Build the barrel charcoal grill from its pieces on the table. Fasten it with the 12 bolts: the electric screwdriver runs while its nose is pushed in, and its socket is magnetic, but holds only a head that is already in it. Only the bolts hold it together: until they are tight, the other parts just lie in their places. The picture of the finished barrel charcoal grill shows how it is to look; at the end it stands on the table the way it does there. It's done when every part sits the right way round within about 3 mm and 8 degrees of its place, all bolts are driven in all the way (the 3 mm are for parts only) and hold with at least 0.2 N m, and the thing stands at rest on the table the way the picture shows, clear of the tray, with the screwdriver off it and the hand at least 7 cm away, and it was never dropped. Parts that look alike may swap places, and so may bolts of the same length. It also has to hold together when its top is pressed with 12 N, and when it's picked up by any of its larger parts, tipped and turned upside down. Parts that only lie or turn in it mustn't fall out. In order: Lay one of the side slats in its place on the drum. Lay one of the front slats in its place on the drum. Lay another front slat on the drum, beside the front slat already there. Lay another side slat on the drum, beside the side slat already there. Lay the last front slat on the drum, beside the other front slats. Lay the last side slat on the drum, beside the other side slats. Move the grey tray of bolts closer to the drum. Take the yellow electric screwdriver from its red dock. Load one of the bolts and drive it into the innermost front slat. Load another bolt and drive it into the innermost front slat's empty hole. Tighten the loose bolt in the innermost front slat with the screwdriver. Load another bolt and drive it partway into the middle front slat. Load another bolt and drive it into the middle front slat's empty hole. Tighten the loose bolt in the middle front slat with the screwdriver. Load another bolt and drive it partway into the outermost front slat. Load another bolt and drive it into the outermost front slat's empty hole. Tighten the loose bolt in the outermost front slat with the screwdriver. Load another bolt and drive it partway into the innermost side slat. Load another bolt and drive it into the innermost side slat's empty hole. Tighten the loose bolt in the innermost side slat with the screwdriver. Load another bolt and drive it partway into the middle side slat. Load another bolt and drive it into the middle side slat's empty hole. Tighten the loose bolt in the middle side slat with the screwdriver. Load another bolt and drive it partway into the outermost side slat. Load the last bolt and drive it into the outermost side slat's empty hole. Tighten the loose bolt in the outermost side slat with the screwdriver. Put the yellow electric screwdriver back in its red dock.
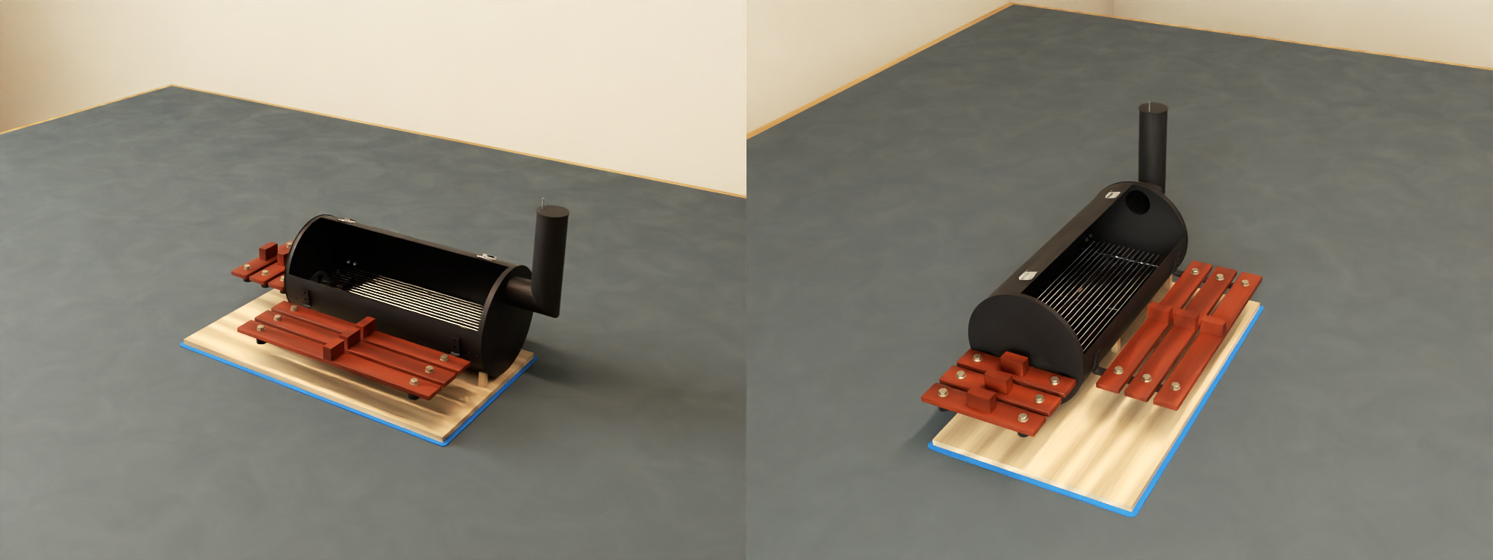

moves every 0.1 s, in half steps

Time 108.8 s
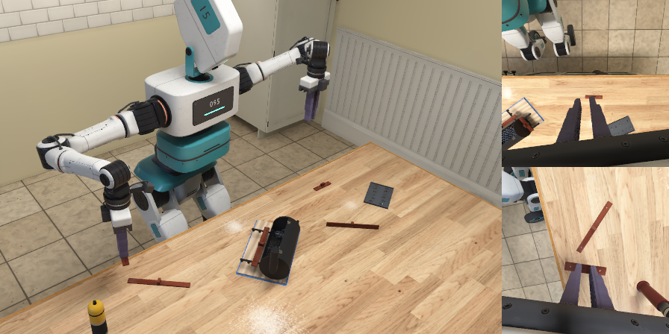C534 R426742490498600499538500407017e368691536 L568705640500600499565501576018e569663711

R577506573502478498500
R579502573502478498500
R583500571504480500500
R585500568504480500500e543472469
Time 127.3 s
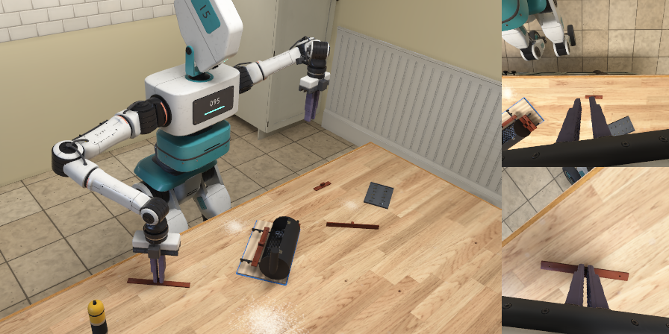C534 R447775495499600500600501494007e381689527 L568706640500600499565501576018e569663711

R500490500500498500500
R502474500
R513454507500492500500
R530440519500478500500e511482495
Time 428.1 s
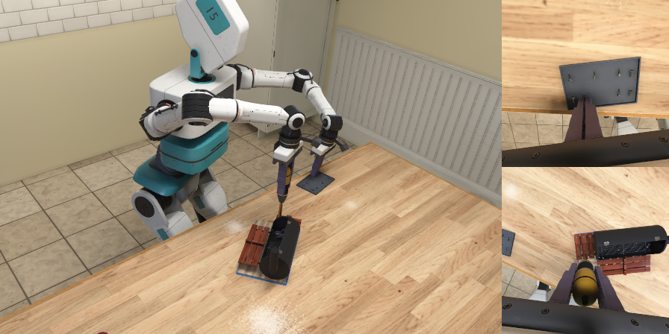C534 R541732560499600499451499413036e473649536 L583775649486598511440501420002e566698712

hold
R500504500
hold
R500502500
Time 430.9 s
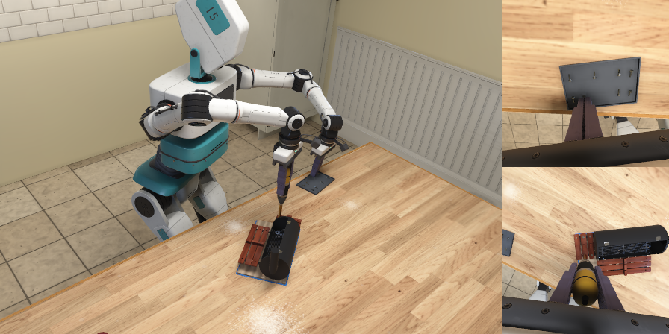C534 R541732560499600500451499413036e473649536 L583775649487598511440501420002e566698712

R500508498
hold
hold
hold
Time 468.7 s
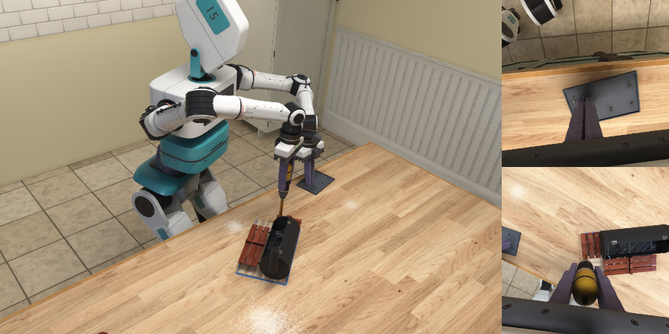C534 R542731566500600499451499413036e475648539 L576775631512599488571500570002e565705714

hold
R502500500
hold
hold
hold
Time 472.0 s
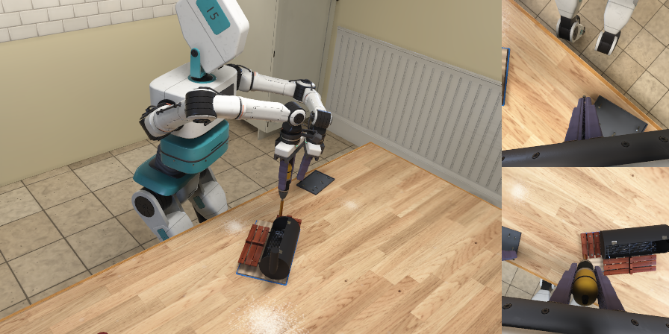C534 R542731566500600499451499413036e475648538 L563761620480598499496500600002e568703695

R500486502 L484486482498468518500
R499470506e493486511 L482484482496468519500
R499450522 L482484482494468519500e499502510
R499442542 L482484482494470519500
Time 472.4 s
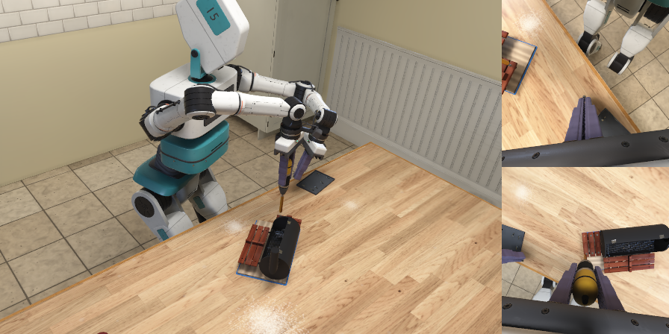C534 R542726568500600500451500413036e474645540 L559757616468594490471500596002e568704696

R499436557 L483484480492470519500
R498434565 L483486480492468517500
R498432569 L483484478490470517500
R500436568 L483484476488470518500
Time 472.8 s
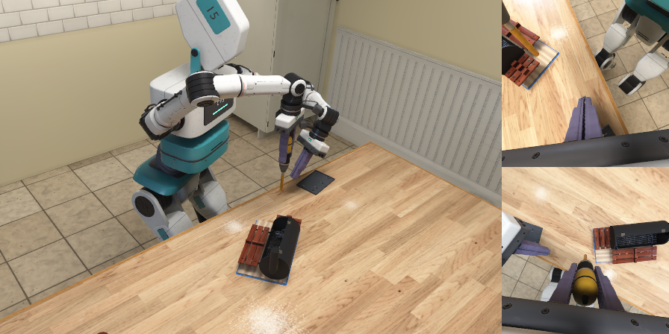C534 R542711581500600499451499413036e475638548 L555754611459588476450500586002e567706700

R499448563 L485486476488470518500
R498466555 L485488476486470518500
R500492532 L483488476484472518500
R501514512 L483486476484472518500
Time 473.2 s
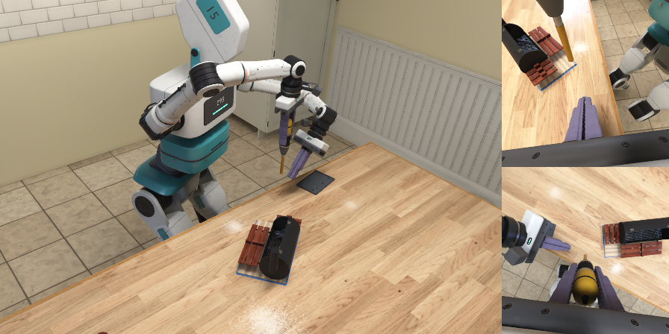C534 R542704592500600499451499413036e477635555 L553751607456580460433500574002e565710707

R502516500 L485486476484472516500
L485488474482472516500
L483490472480472515500
L483492472478474515500
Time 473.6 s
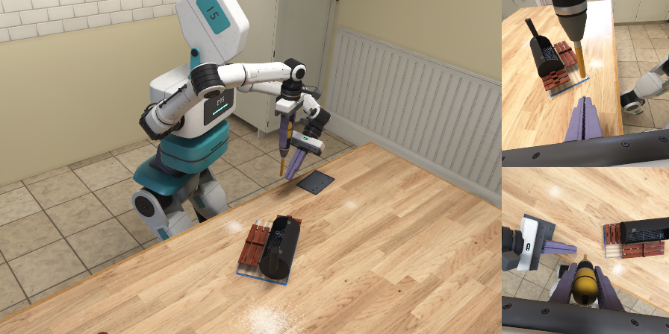C534 R542707593500600499451499413036e478636555 L549748600458567438417500556002e562714715

R500498500 L487494477479482513500
L490498483485488508500
L493500491492494503500
hold
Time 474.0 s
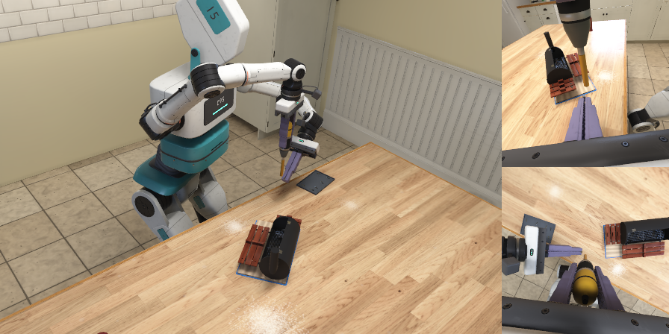C534 R542707593500600499451499413036e478636555 L546748596461556427412500547002e559718719

L500500500
hold
hold
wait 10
R504500503
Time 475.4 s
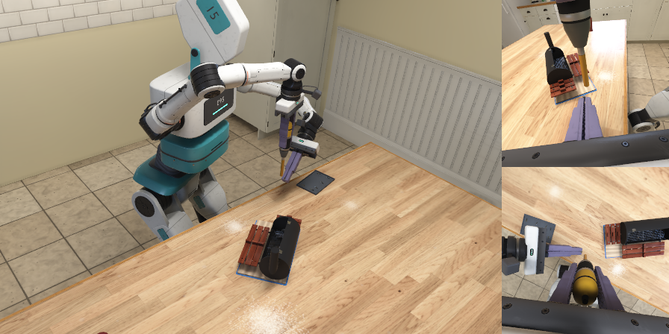C534 R542707593500600499451499413036e478636555 L546748596461556427412500547002e559718719

R513502509
R518506512
R515512510
R509514507
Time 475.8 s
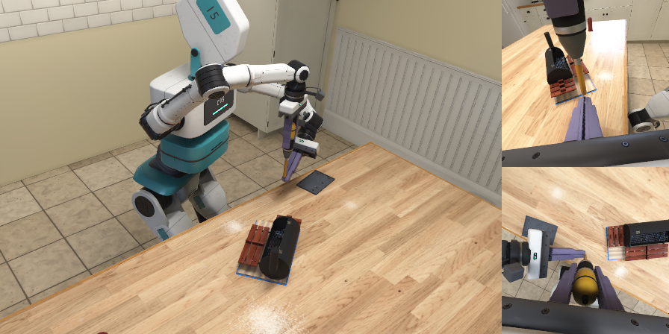C534 R545709595500600499451499413036e481638557 L547748596461556427412500547002e559718719

R504510503 L500498500
R502504502
R500502502
R500502500
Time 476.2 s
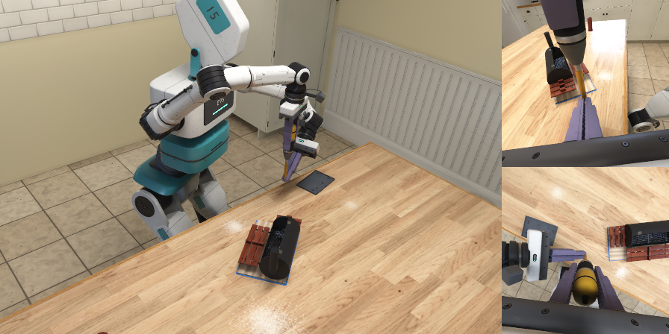C534 R546711595500600499451499413036e482638558 L547748596461557427412500547002e559718719

hold
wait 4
R500500500
R500502498
hold
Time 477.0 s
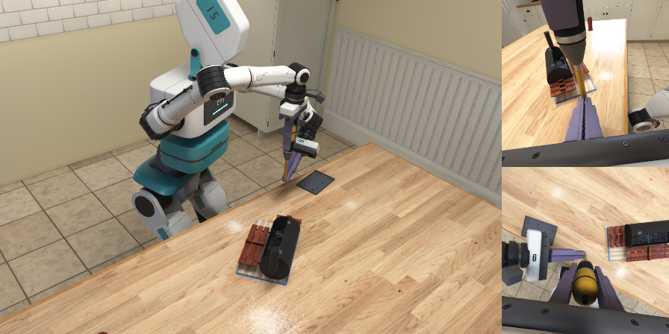C534 R546711595500600499451499413036e482638557 L547748596461557427412500547002e559718719

R498502496 L500496500496500502500
Re495498505 L498496498487500508500
R498502500 L498498498477500513500e482528520
R500502504 L498496498472500515500
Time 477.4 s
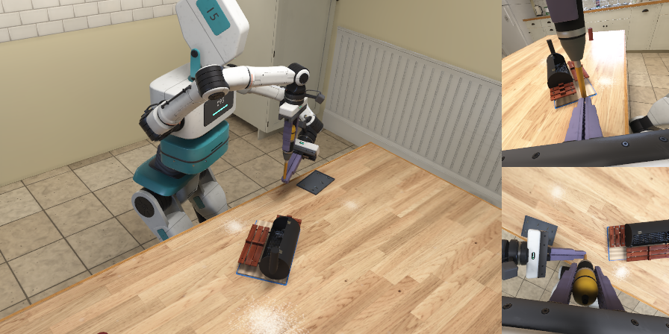C534 R545711595500600500451500413036e481638558 L546748596458546422412499547002e558722721

L500496496472498515500
L500498496481498510500
hold
R500502500 L498496500
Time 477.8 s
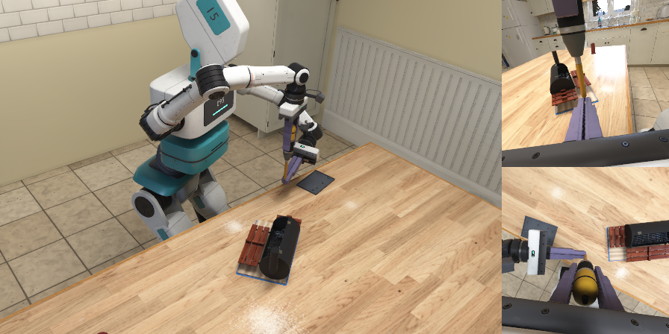C534 R546711595500600499451499413036e481638558 L546748596456535417412499547002e554727723

hold
hold
L500496500498502500509
hold
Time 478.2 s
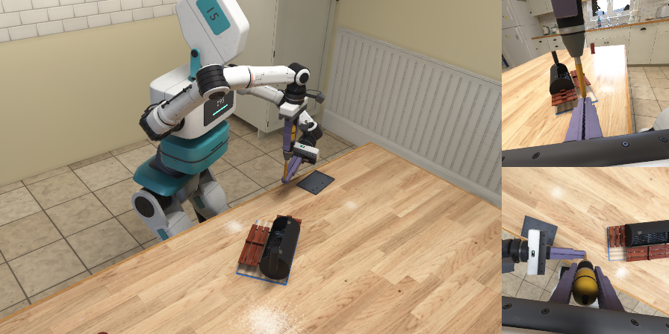C534 R546711595500600499451499413036e481638558 L546748596456535417412500547002e554727723

hold
hold
L500498500498500500509
hold
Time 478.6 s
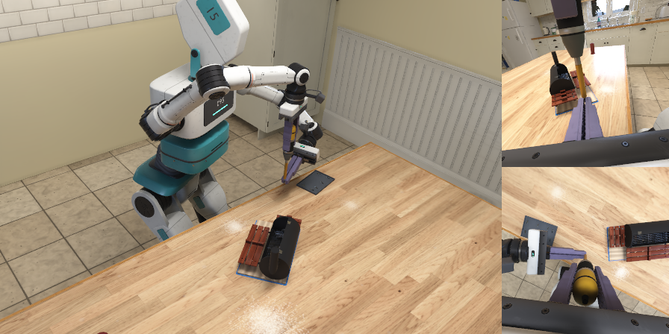C534 R546711595500600499451499413036e481638558 L546748596456535417412500547003e554727723

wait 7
R500504502
hold
R500504502
hold
hold
hold
hold
hold
hold
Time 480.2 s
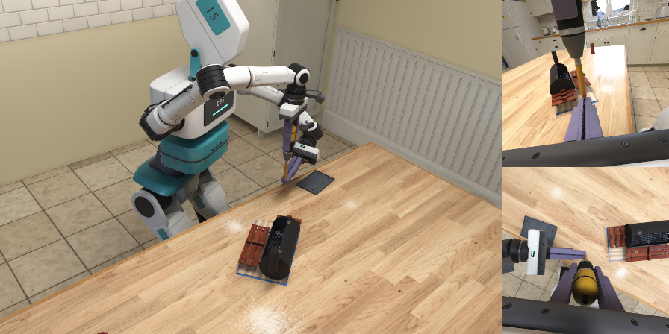C534 R546711595500600499451499413036e482638558 L546748596456535417412500547003e554727723

L498496500496500502500
L498496498485500510500
L498496496476500515500
L500494496472500515500
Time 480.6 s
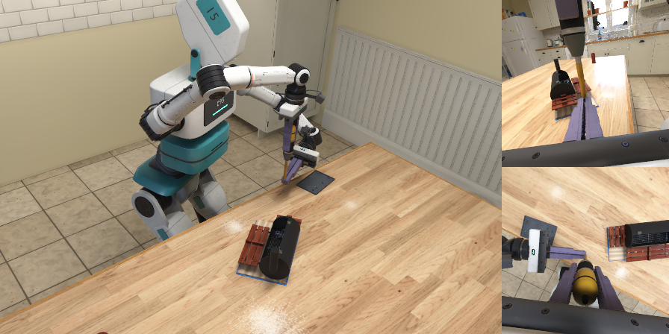C534 R546711595500600499451499413036e482638558 L546748595453522414412499547003e551732723

R502504500 L500494496471500514500
L498496498475498513500
R500506500 L498496500479498511500
R498508500 L498494500485500508500
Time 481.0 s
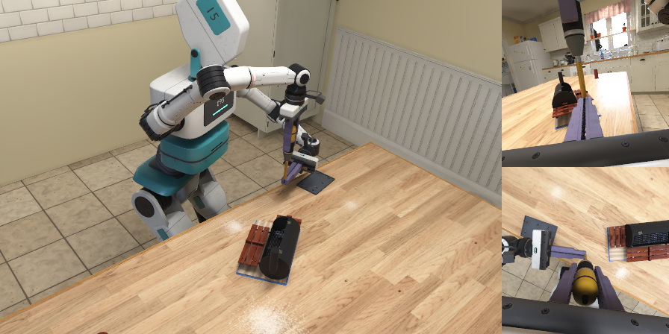C534 R546712595500600499451499413036e482638558 L546748595453505412412500547003e544741722

L498494500489500505500
L498494498
L500496500498500502500
L500496500
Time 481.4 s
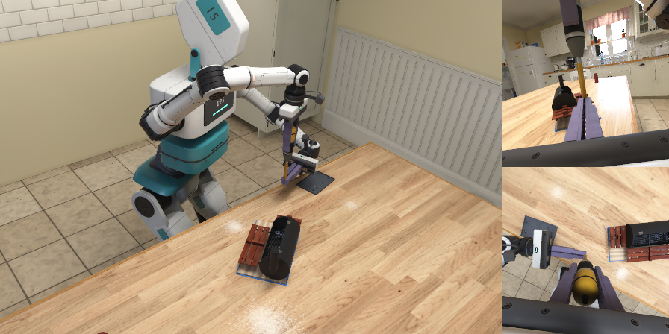C534 R546712595500600499452499412036e482638558 L546748595453500412412499547003e543743721

hold
R500498500500500500500 L500500500500500500500
hold
hold
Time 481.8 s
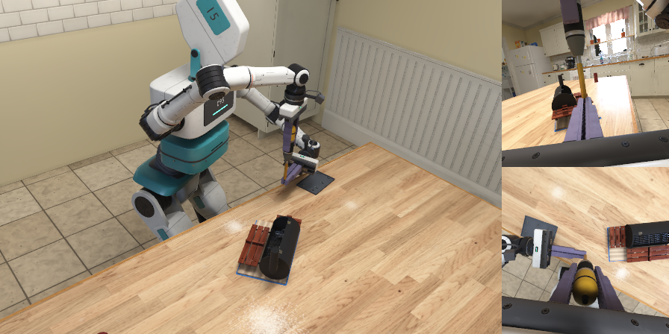C534 R546712595500600499452499412036e481638558 L546748595452500412412499548003e543743720

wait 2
L500498502
L500498502498500500514
hold
L500500500
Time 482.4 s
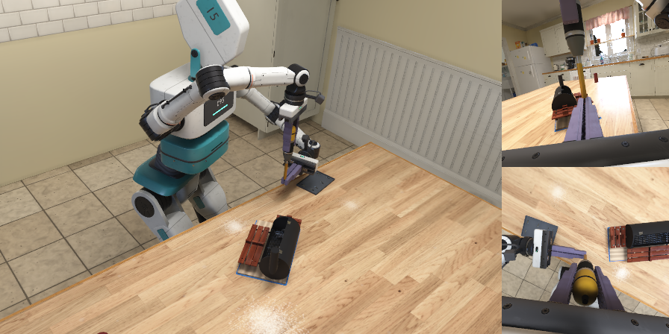C534 R546712595500600500452500412036e481638558 L546748595452500412412499548003e543743720

hold
hold
hold
hold
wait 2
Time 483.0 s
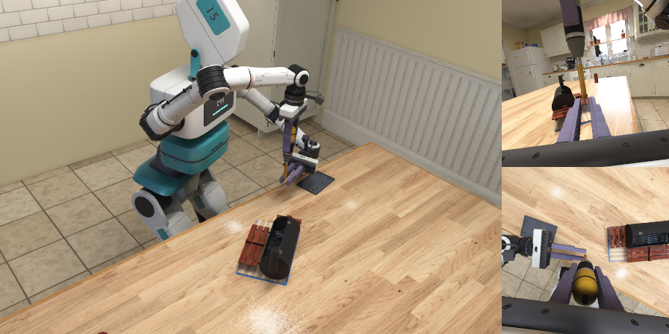C534 R546712595500600499452499412036e482638558 L546748595452500412412499548017e543743720

hold
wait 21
R500488500
R500478498
R497472494
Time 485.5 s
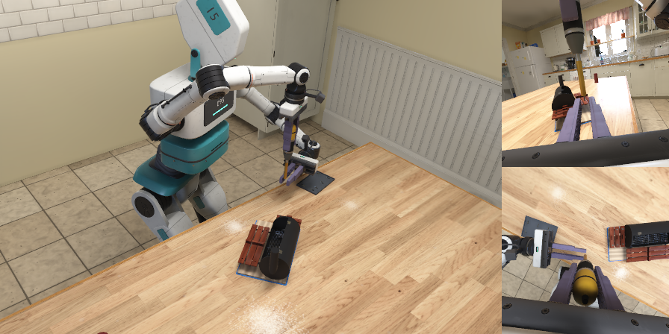C534 R546710595500600499452499412036e481638558 L546748595452500412412499548017e543743720

R497472488 L500500500502500500500
R498484470 L502502504508502497500
R504500451 L505504507513506492500
R514520432 L509506511519512488500
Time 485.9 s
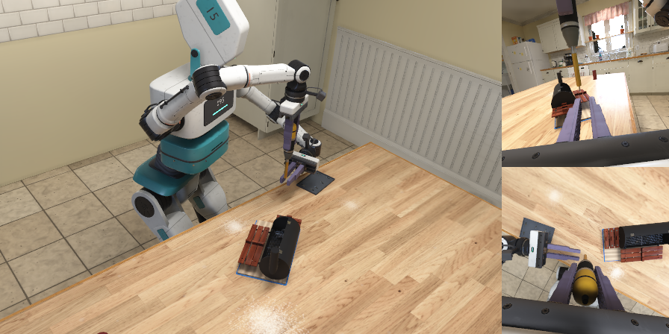C534 R545707590500600499452499412036e479638555 L546748596451504413413499549017e545741721

R522534417 L514508514522516485500
R528542412 L516512518526520483500
R528544414 L517512520526520481500
R526542428 L515510520524520481500
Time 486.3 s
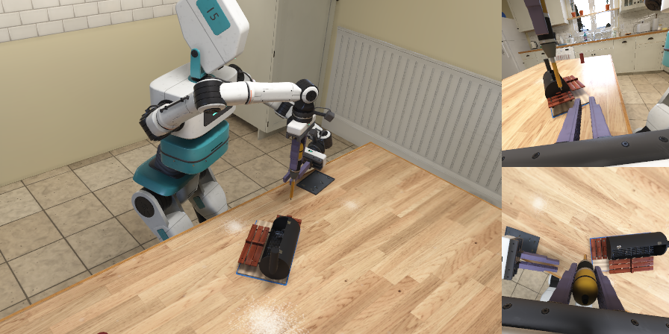C534 R551716570500600500452500412036e480645547 L550750600442527424421500561017e553732717

R521538443 L514510518524522481500
R514536468 L516510518522522479500
R507532487 L516512518520522480500
R502518498 L514514518520524480500
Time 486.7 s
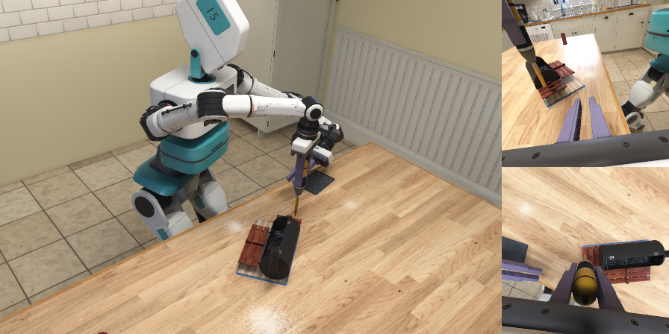C534 R554725562500600499452499412036e483651544 L553753604436548440432500573017e560724710

R500504500 L514514518519524478500
L517514520517524476500
L517514520515524476500
L518514518515524476500
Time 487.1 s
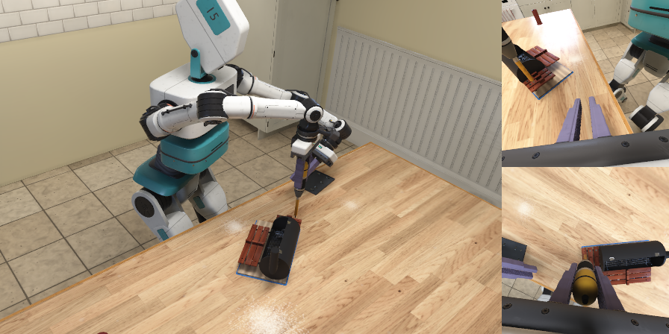C534 R554726562500600499452499412036e483651543 L557756608436566459446500584017e564718701

L518514518513524476500
L518512516511526476500
L520510516511526475493
R500498500 L520512516509526475500
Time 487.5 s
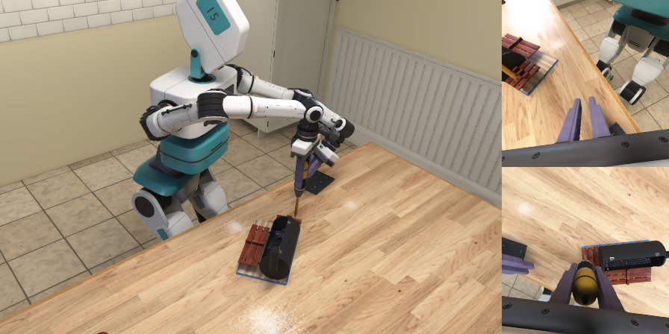C534 R555726562500600499452499412036e483651543 L561759611444580478464500593017e566712694

L520512516509526475500
L522512517507526475500
L522512515505526475500
L522510515503526475500
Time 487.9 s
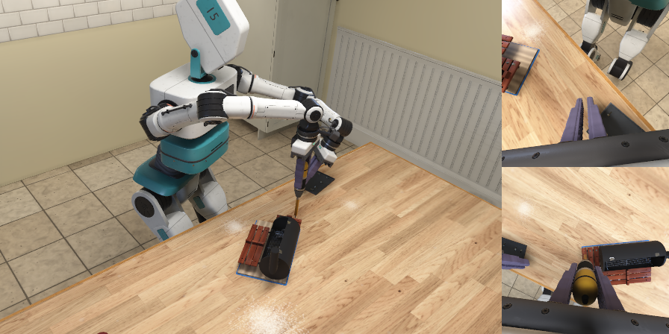C534 R555726562500600499452499412036e483651543 L566762615457590492483500599009e567708690

L522508515503526475500
L524508513501526476500
L522508514501528476500
L524508513499528476500
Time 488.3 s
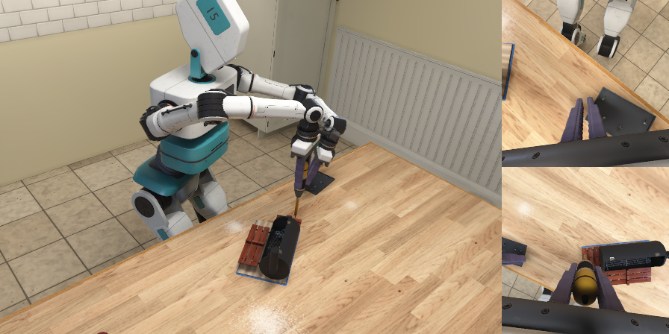C534 R555726562500600499452499412036e483651543 L570763618474597501504500600009e567705689

L524508513497528476500
L524508513495528476500
L524506513495528478500
L524506513495528478500
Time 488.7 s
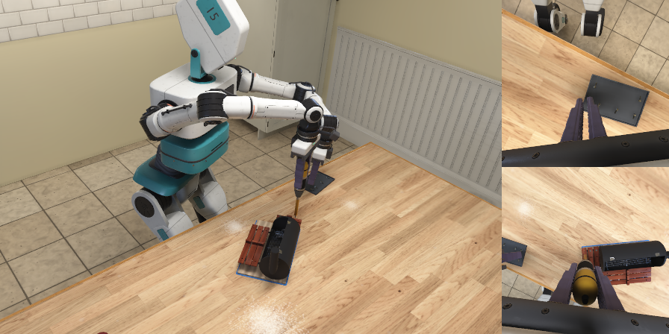C534 R555726562500600499452499412036e483651543 L576765621492600502526500597009e568704694

L524506511494530481500
L524506511492530481500
L524506511492530483500
L521508510492530485500
